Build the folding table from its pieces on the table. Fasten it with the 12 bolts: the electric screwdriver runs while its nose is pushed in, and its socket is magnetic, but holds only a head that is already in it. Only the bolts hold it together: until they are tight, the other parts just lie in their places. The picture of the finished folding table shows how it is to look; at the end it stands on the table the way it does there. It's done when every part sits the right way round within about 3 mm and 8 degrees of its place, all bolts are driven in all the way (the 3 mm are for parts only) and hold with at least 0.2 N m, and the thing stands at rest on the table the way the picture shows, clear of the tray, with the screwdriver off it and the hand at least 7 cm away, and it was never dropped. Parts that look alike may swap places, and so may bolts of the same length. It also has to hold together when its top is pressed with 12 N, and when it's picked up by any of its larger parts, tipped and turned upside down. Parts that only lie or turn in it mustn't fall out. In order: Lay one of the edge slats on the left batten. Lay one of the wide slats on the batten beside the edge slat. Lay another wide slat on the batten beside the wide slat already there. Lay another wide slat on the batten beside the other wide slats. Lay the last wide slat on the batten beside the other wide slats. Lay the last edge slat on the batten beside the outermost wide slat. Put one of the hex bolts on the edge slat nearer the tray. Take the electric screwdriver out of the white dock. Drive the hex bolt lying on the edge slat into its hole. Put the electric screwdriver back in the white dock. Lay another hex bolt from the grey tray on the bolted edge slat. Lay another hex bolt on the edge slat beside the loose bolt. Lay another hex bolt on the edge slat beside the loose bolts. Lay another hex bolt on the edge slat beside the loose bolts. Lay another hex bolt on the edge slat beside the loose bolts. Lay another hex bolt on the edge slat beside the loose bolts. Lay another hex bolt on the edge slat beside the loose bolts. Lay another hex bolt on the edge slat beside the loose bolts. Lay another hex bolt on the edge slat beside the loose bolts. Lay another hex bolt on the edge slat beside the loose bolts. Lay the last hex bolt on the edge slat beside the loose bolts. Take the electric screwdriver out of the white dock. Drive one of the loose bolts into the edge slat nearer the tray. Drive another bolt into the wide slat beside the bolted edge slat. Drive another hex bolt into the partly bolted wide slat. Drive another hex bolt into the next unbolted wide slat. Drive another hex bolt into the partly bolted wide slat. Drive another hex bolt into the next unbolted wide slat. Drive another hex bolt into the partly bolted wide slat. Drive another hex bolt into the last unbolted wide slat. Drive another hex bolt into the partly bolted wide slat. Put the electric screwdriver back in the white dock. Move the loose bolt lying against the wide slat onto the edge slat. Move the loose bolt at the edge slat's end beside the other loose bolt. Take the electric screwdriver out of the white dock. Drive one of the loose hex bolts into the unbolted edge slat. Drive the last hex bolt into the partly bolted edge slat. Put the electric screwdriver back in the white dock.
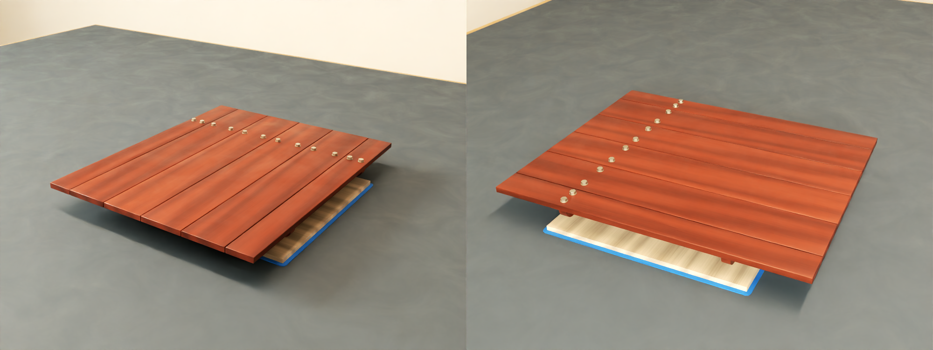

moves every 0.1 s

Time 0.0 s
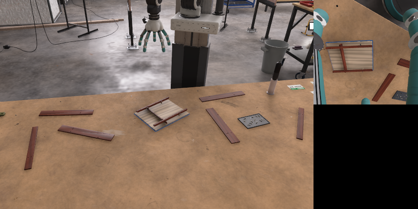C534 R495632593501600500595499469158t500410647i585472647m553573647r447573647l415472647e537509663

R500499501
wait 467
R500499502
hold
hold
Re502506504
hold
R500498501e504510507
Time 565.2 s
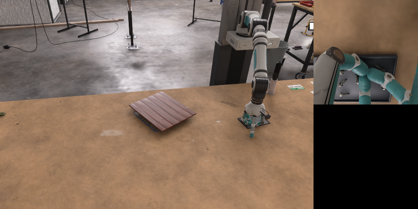C534 R630718516502600498419503559003t500492631i607465634m507507631r493508631l391465632e645612609

Ri494502504l506502505
Ri495502504
Rl506502505
R501499501
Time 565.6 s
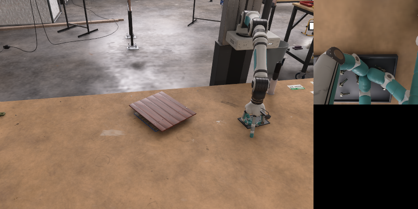C534 R630718516503600498419504559002t500492631i603467638m507507631r493508631l392465633e645612609

R501495501
R501490501l505501504
R500485501m496500499
R500482502
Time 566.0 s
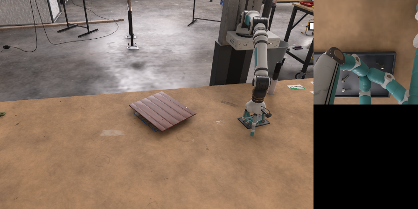C534 R630715516503600498419504559002t500493631i600468639m507507632r493508632l396466637e646609609

R499483501
R499488500r504499498
Rm496500498l499500499
hold
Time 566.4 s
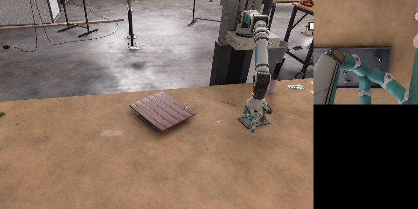C534 R630710516503600498419503559002t500493631i600468639m507507632r493508632l397466637e646606610

Rt500499500l500501500
Rl502501501
Rt500501499m498499499r502499499l503501502
R500497501l503500502
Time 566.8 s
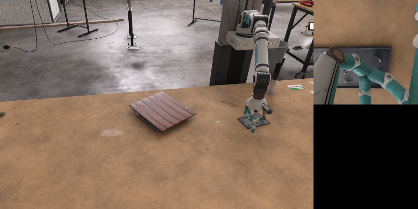C534 R630710516503600498419503559003t500492631i600468639m507507632r493508632l399467638e646606610

R500491502l502500501
R497483503500499501500
R488476505500495501500
R477475508500489501500
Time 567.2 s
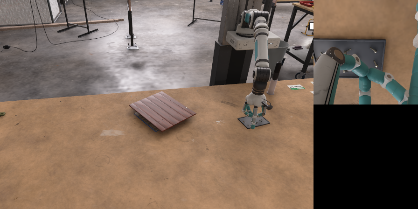C534 R627703517502600498416503555002t500493631i600468639m507507632r493508632l400467639e645602611

R464483513499484502500m498499498
R456493515499480502500
R451499516499479502500
R451499516500479503500
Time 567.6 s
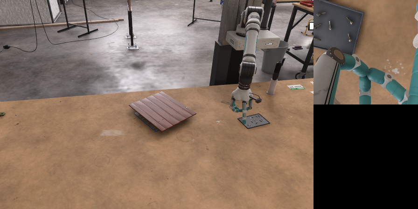C534 R608700523499600496404501528002t500493631i600468639m507507632r493508632l400467639e637596614

R452499517500478503500
R453499517499478503500
R453500517499478503500
R453499517500478503500
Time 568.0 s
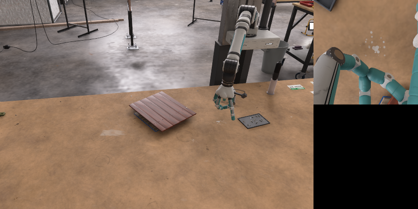C534 R587700530497600494400496496002t500493631i600468639m507507632r493508632l400467639e628595618

R452498516500479504500
R452497516500479504500
R453497516500478504500
R453499516500478504500
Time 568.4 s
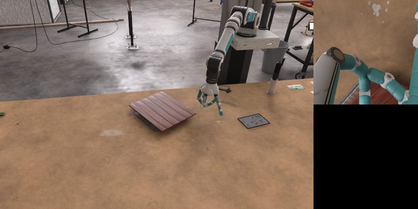C534 R566700536493600493407491465002t500493631i600468639m507507632r493508632l400467639e620598621

R453500516500478504500
R455502516500479505500
R464506513497484509500
R476510509493489513500
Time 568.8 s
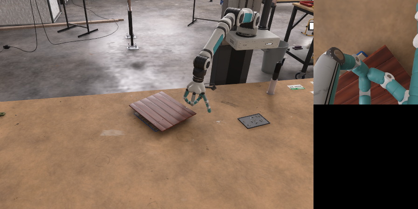C534 R548702541486598487421481442002t500493631i600468639m507507632r493508632l400467639e612601625

R490512505491494514500
R500512503491498513500
R504510501492500511500
R503506501494500507500
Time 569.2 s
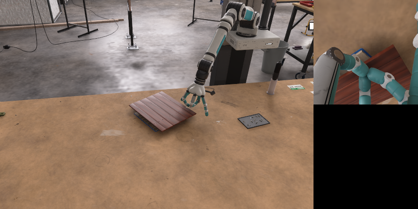C534 R547707542470592475428461442002t500493631i600468639m507507632r493508632l400467639e614593627

R502502501497500504500
Rm497499499r503499499
hold
Rr503499498
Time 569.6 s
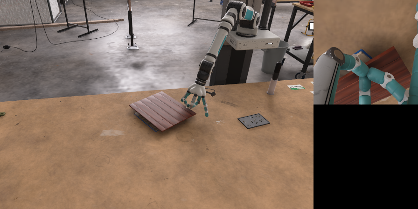C534 R547708542468591474429459443002t500493631i600468639m507507632r493508632l400467639e615592627

Rm497499498
hold
hold
R501500501
R501502500499500499500
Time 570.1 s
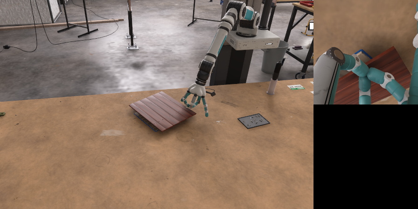C534 R547708542468591474429459443002t500493631i600468639m507507632r493508632l400467639e615592627

R500505500
R500505500
R500505500
R499503499
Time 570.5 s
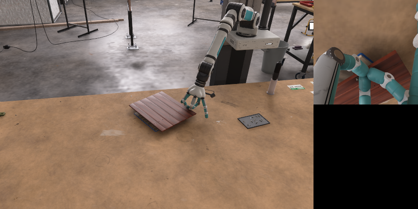C534 R547710541469591473428459443002t500493631i600468639m507507632r493507632l400467639e614594626

R498501499
R497501498
R497501498m498501500r503500500
hold
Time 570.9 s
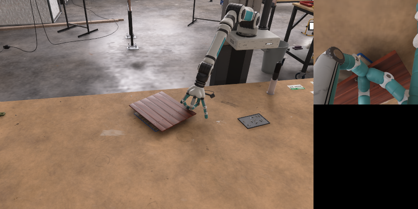C534 R546710541469591474428459443001t500492631i600468639m506505630r492506630l400467639e614595626

Rr503502501
hold
hold
Rt500502499m497502501
hold
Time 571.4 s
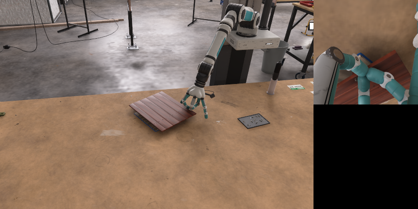C534 R546710541469591474428459443001t500492630i600468639m507505630r493506630l400467639e614595626

hold
Ri499500500l501501501
Ri498500501m498502501r502501501l503501502
Rt500501500i499500500m499501501l501500501
R497501499t500499500i501500500m500501500r500501500l499499499
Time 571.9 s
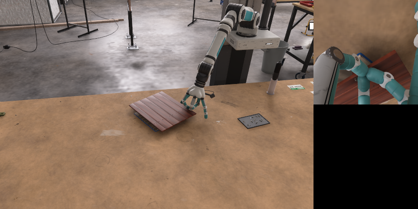C534 R546710541469591473428459443001t500492630i599468640m506505630r493505630l402468640e614595626

R497501498
Rm500501500r500501500l499500499
Rr500502501
Rt500499500m501503501r499503501
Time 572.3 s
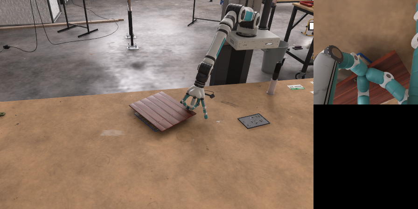C534 R546711540469591474428459443002t500490630i600468640m507504629r492505629l401468639e613596626

R498500500t500496500m504506502r497506502
R499500500t500492501i506498496m505510503r496510503l494498496
R499497501t500492503i508497494m505511505r496512505l491497494
R500494501i508497494m504510504r497511504l491497493
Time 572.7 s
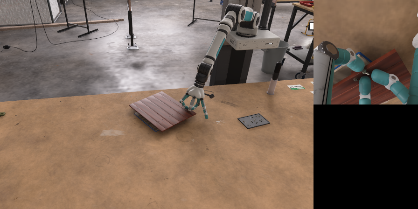C534 R545710540469591473428459443020t500482632i606466635m511514632r489515632l393465635e613596626

R500490501t500499501i506498495m501505502r499505502l493498494
R500488501t500501500i504499496m499499500r501499500
R498486502i504499496r501496500l497499497
R496486502i504499496r501497500l498499498
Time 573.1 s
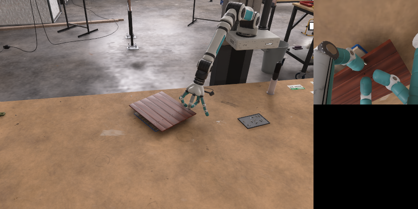C534 R544706540469591473429459443021t500482632i608465633m511515633r489515633l388464630e614593627

R496489502i502499498r501498500
hold
Ri502499498
Ri504499496
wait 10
R501498501i504498496r501499500
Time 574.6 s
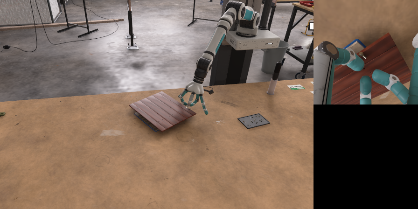C534 R543704541469591473429459443019t500482632i609465633m511515633r490514633l388463629e613592628

R503493500501499500500r501499499
R506487499502497500500t500503498i503499497m498497498r502497498l502501502
R519487496505490501500t500506496i499500501m496495496r503495496l505502505
R536493493509481501500t500508495i496501503m495494495r504494495l506502505
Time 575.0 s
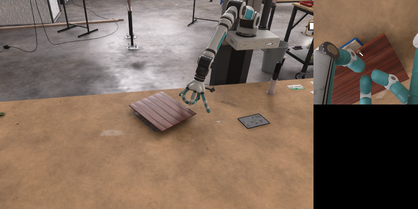C534 R547700540470592475433461437013t500485630i609465633m509512631r492511631l389464631e615590627

R547497489512475501500t500498502i498501501m501501502r499502502l500500501
R550499487512472501500t500496504i505498495l496499496
R550499487512471500500i507498494m502503503
R551498487512471499500
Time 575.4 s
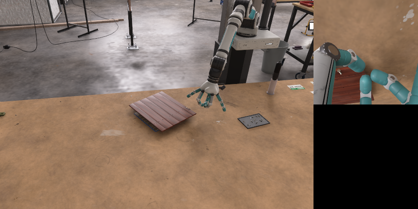C534 R568700534478596480464473411015t500484632i610464631m509513632r491513632l389464630e623588624

R552498487511471499500
R553499488510471499500
R553498489509471498500
R552498489509471497500
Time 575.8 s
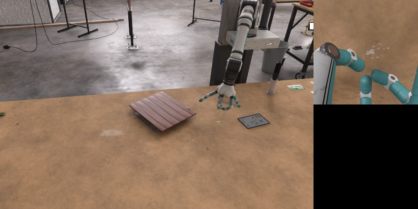C534 R590700529486598487506488401016t500484633i613464629m509513632r491513633l388464629e632588620

R552499489508470496500
R552501488508470496500
R552501488507470496500
R551500488506470496500
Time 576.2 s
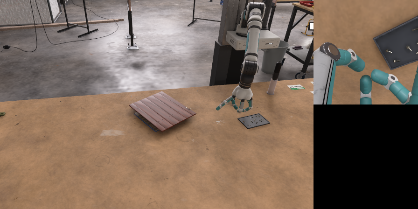C534 R613700524495600495548498412016t500484633i613464629m509513632r491513633l388464629e640592615

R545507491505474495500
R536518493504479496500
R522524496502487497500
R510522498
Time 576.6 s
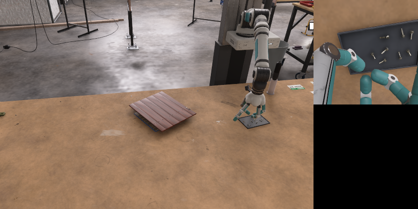C534 R629707521501600500573500431016t500484633i613464629m509513632r491513633l387464629e646600611

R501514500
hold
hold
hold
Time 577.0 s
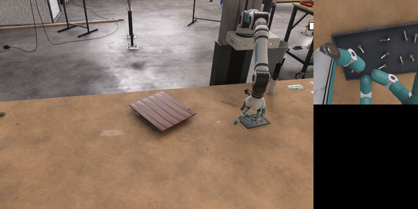C534 R629711521501600500573499431016t500484633i613464629m509513632r491513633l387464629e645602610

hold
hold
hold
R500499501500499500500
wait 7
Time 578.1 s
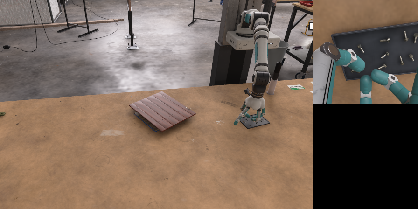C534 R629711521501600500573499432016t500484633i613464629m509513632r491513633l387464629e645603610

R500495504t500496500m502503500r498503500
R501487508t500493500m504506500r496505500
R501479516t500490500m506508500r494508500
R502472526t500489500m507509500r493509500
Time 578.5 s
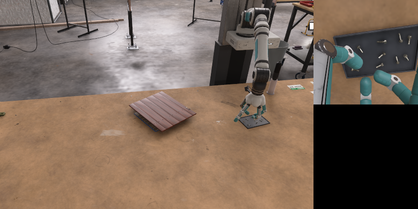C534 R629706524501600500573499432028t500477633i613464629m513518632r487518632l387464629e646595612

R503473530t500489502m507509502r493509502
R503479525t500490506m507509506r493509506
R501488516t500490509m506509509r493509509
R500494507t500490510m504506509r495507509
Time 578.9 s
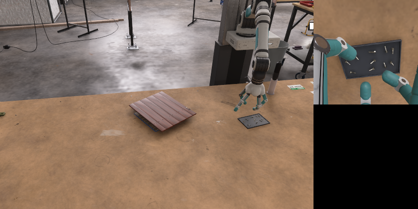C534 R630698534501600499573499432056t500463639i613464629m521529638r479529638l387464629e646581619

R500498502500500500500m504506507r496506507
hold
R500499501
hold
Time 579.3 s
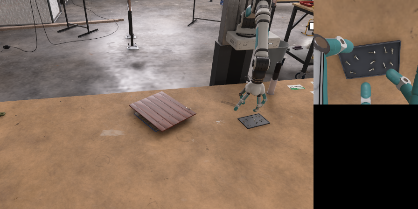C534 R630697534501600499573499432070t500457645i613464629m525535645r475535645l387464629e647580619

hold
hold
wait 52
R499499500t500502498m499498498r501498498
R495500495501502501500t500505494m497495494r503496494
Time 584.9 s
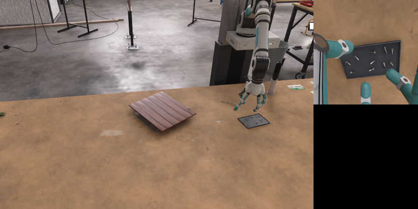C534 R630697534501600500573499432067t500458644i613464629m525534644r475534644l387464629e646581619

R490502488501503501500t500506492m496494492r504495492
R484504479502505502500t500508490m495494490r505494490
R479504474502505502500t500504495m497497494r503496494
R485503482501504502500t500502498m497496496r503496496
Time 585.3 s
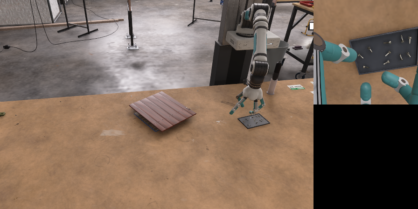C534 R623699524499600503568503427050t500466634i613464629m519527634r481527634l387464629e644592614

R494501494t500501500
Rt500501499
Rt500503498m498498500r502497500
Rt500506499m497496500r503496500
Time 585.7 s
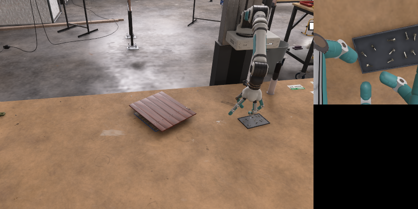C534 R622699524498600503568503426044t500469633i613464629m517524633r483524633l387464629e644595613

Rt500509499m497496500r503496500
Rt500502500m497496500r503496500
Rt500501500
Rt500501500m500499500r500499500
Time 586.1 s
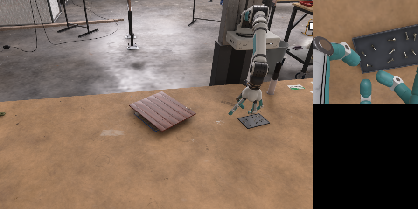C534 R622699524498600503568503427034t500473633i613464629m514520633r486520633l387464629e644595613

R500501500t500505498i499500501m499498498r501498498l501500501
R495513495500501500500t500511493i496501504m495493494r505493494l503501503
R491525490501502501500t500512492i494502505m493491493r507491493l505501504
R492527493t500514491i493502506m492489492r509488491l506502505
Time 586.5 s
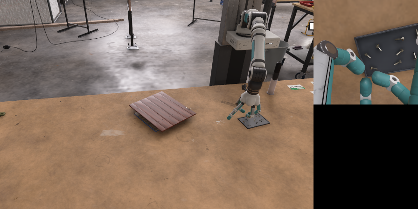C534 R620707521497600504566505425014t500486626i608465634m509512627r491512627l391465632e643602611

R496519498500501500500t500512493i494502505m492489493r508489492l506502505
R499508501t500510496i494502505m494491495r506491495l506502505
Rt500506500i494502505m494494498r506494497l506502504
Rm495496499r505496498l506502504
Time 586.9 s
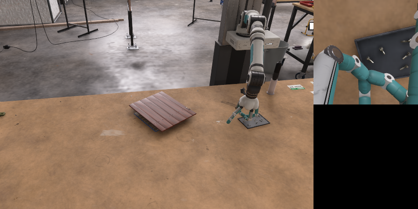C534 R619710521498600504566504425000t500494625i601467639m506506626r494506626l399467638e642608610

Rt500491508i508498494m503507507r497507507l491497493
Rt500490507l490497493
Rm503507505l491497492
Ri504498496l496499496
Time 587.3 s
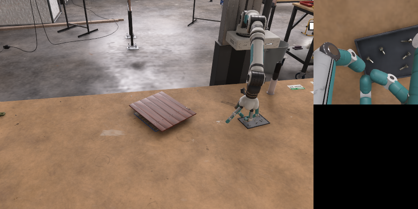C534 R619710521497600503566504425014t500484632i607466634m509512632r491512632l390464631e642607610

Ri504498497
Ri506498494
Ri504499496
Ri503499497
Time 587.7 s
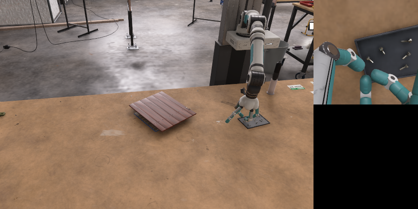C534 R619710521497600503566504425016t500484632i612464629m509513632r491513632l388464629e642607610

hold
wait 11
R501503502500499501500
R502509503501498501500
R503513504502497501500
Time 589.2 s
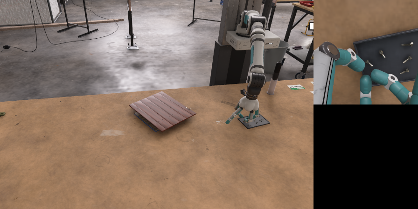C534 R620713521496600505567506426016t500484632i613463629m509513632r491513632l388464629e643608610

R502512503501498501500
R502510502500499501500
R501509501
R501506501
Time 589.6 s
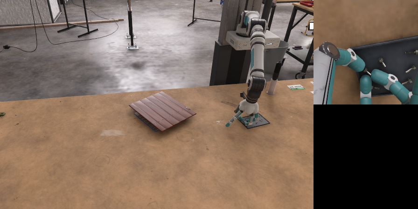C534 R620718522495600505568507427016t500484632i613463629m509513632r491513632l388464629e643612609

R500503501
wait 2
Rm500501501
hold
R500501502500500499500t500501500
R499501502499500498500t500502499i499500501m499499500r501499500l501500501
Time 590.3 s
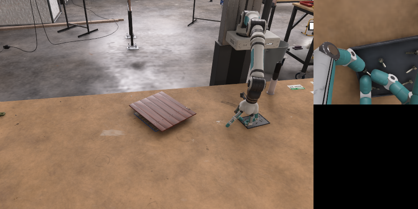C534 R620718522496600505568506427015t500484632i613463629m509512632r491512632l388464629e643612609

R499501502498500499500t500504497i495502504m498498498r502498498l503501503
Rt500504497i494502505m497496498r503496498l506502505
R499500502499500499500t500503498i494502505l506502505
R498500502498500498500t500501500i494502505m499499500r501499500l506502505
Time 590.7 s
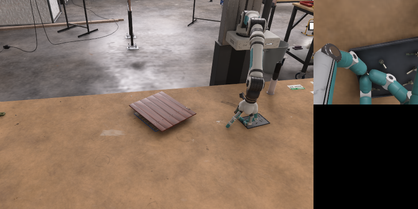C534 R620718522497600503569504427007t500488629i607465634m507509630r493509630l393465634e642611609

Rt500500501i494502505l506502505
R501499501501500501500i494502504l506502504
R502499500501500501500i494502504m499500500l506502504
hold
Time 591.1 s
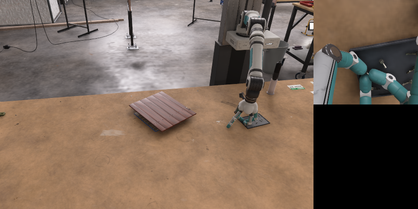C534 R620718522497600503569504427007t500488630i603466637m507509631r493509630l398467637e642610609

hold
Rl503501502
Ri497501502
R500501501
R499502503499500499500
R499502503499500498500
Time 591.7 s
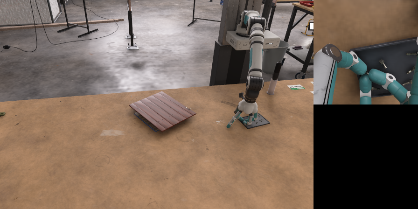C534 R620718522498600502569503427007t500488630i603467637m507509631r493509631l398467638e642610610

hold
Rl503500502
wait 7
Ri498500501l501500501
Rt500498501i504498497m500501501r499501501l497498497
